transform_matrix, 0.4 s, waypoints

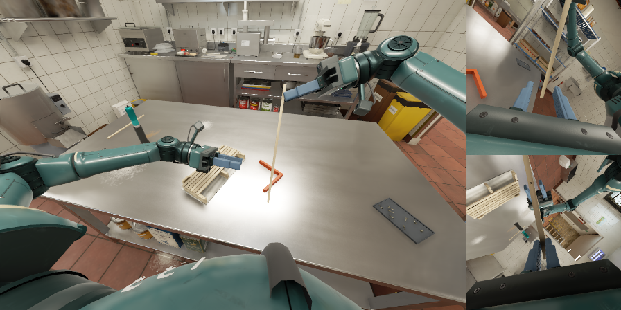R 511 -19 408, -21 90 -38, -86 2 51, 10. L 418 85 240, 3 -100 -8, -86 -7 51, 40. Base. Head 14 42. Camera 111 21 554, 72 18 -67, 24 -97 0
right matrix: -0.468 -0.858 -0.213 0.511 -0.440 0.016 0.898 -0.019 -0.767 0.514 -0.385 0.408; gripper: 0.010
left matrix: 0.517 -0.855 0.035 0.418 -0.049 -0.071 -0.996 0.085 0.854 0.514 -0.079 0.240; gripper: 0.040
base: 0.000 0.000 0.000
head: 0.247 0.733

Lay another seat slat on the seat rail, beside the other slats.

right matrix: -0.457 -0.866 -0.205 0.512 -0.402 -0.004 0.916 -0.015 -0.793 0.501 -0.346 0.412; gripper: 0.000
left matrix: 0.503 -0.864 0.000 0.416 0.000 0.000 -1.000 0.056 0.864 0.503 0.000 0.239
head: 0.244 0.733
